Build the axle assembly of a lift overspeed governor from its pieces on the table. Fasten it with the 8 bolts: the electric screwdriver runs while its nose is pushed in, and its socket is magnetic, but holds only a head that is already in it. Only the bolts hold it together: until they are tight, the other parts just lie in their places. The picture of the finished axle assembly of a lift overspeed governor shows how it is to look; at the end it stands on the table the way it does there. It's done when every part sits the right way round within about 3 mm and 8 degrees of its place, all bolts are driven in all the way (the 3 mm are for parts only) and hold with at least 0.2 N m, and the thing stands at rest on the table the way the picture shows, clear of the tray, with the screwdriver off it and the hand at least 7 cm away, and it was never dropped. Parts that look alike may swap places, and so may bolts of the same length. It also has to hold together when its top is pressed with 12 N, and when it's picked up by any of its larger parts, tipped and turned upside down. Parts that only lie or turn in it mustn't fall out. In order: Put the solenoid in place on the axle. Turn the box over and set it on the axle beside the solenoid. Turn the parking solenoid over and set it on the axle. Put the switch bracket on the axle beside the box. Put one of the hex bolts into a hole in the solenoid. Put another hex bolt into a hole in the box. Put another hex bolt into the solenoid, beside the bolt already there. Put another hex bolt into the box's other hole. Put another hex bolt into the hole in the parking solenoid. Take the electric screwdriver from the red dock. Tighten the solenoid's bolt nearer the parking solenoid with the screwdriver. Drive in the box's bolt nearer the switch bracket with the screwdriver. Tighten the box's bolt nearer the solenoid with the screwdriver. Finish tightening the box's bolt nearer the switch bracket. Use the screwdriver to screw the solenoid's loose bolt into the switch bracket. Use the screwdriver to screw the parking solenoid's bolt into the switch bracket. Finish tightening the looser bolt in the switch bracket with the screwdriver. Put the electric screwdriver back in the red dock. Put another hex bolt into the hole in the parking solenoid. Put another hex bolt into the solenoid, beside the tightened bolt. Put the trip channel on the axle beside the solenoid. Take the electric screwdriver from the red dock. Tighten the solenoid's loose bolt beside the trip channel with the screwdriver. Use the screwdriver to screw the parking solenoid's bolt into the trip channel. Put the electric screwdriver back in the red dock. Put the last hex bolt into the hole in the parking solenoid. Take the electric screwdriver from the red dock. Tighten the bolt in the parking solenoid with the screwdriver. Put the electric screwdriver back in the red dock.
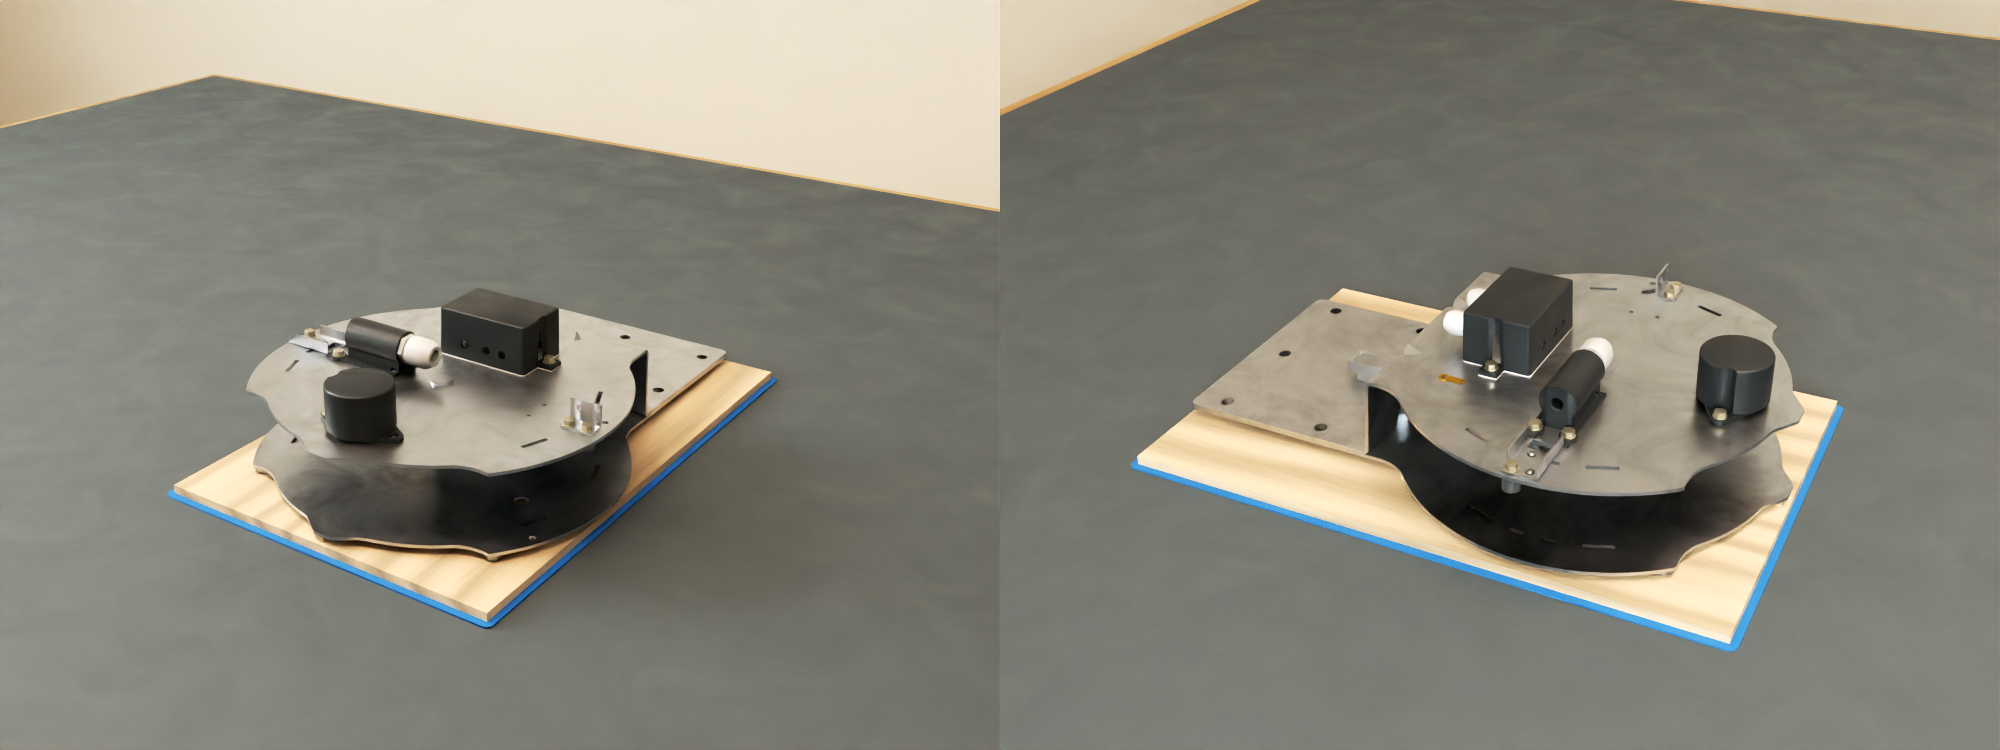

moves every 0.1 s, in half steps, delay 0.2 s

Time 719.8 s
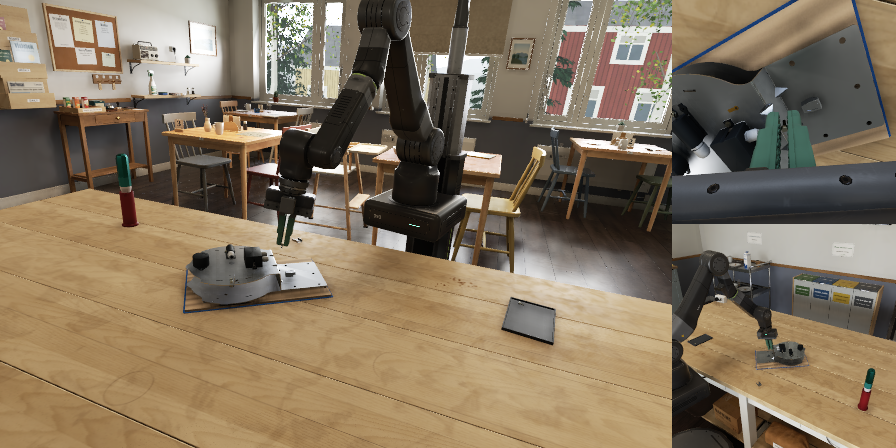C520 R471595475486599491599513489006e526464514

R422502512481522490500
R439506506484516493500
R458510503491508496500
R472510499
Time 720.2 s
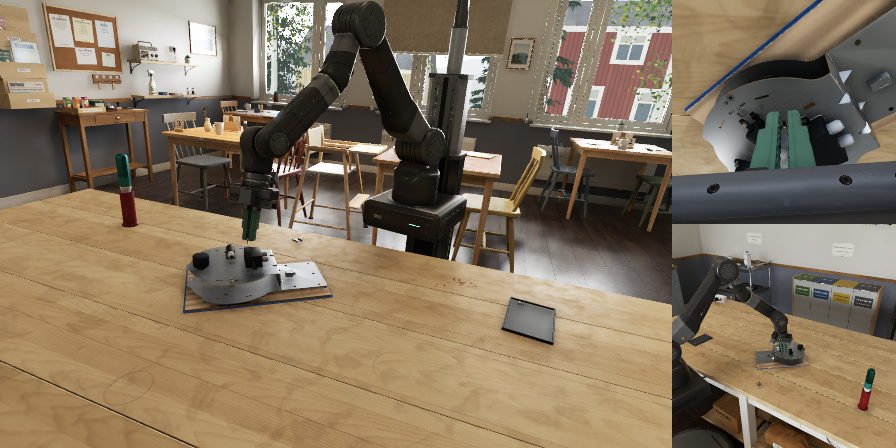C520 R451595479492597477596501471006e513469520

R487508498
R499504498
hold
R503500501
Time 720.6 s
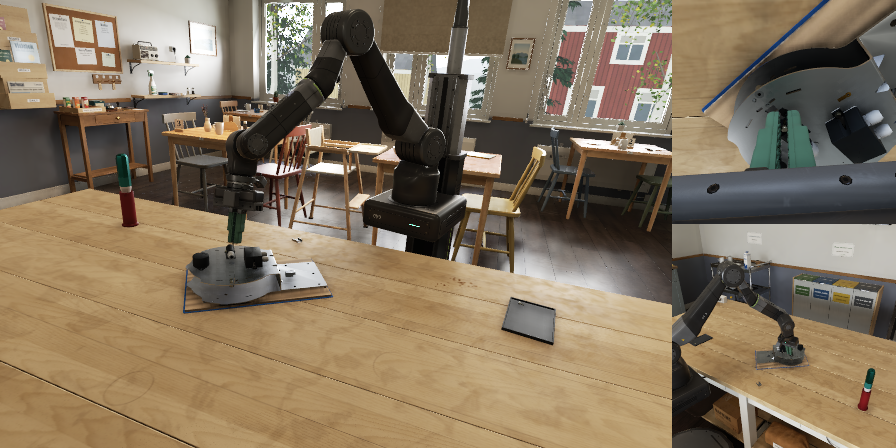C520 R444597479493596474595498468006e507473521

hold
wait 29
R503502498
R503506498
R503508498
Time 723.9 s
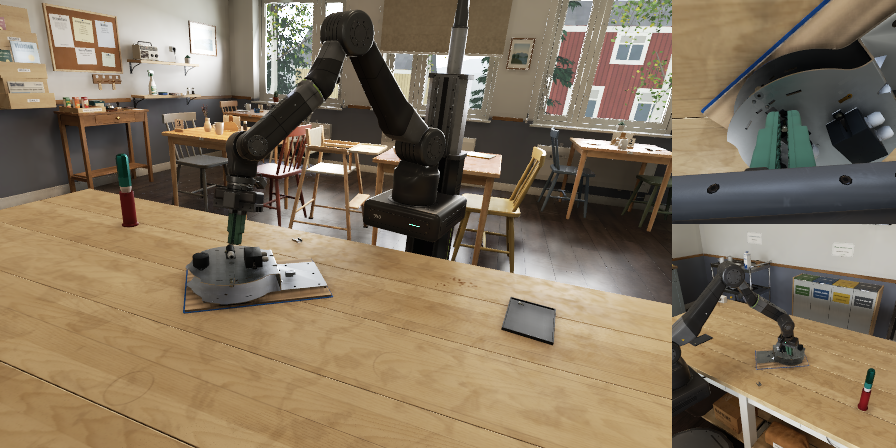C520 R444598479493596474595498468006e507473521

R503506501
R503504501
R501502502
hold
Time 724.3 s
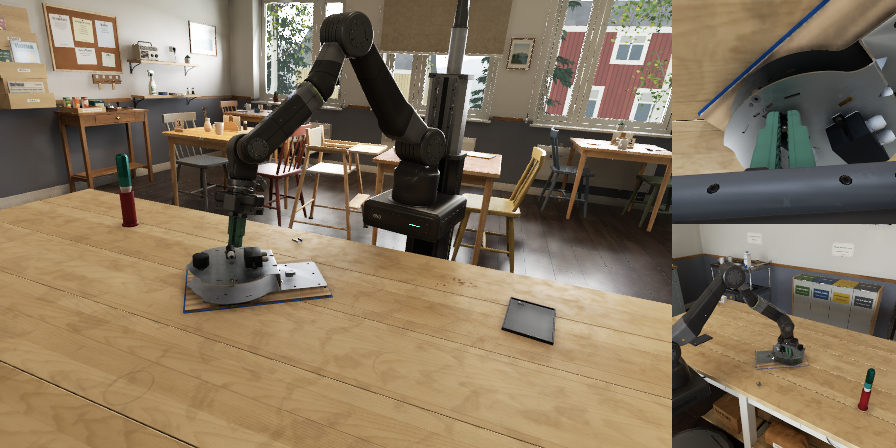C520 R444599478493596474595498468006e507474520

hold
R503500501
hold
hold
R501498502
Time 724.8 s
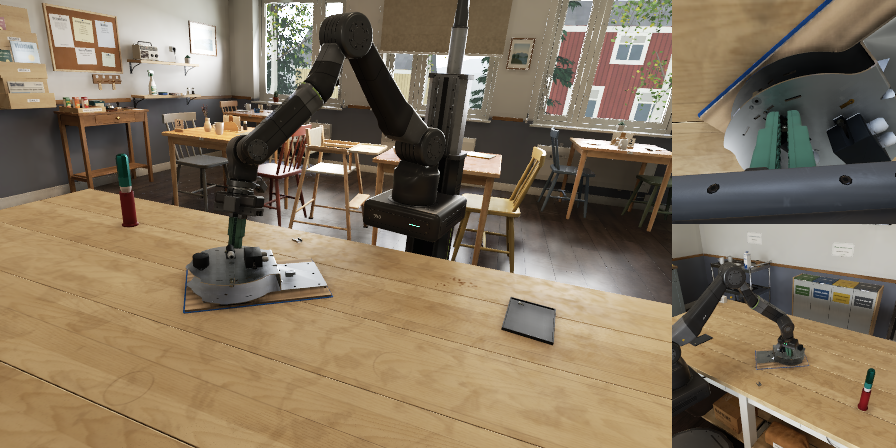C520 R444600478493596474595498468006e506474520

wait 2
R503500501
hold
R503502501
hold
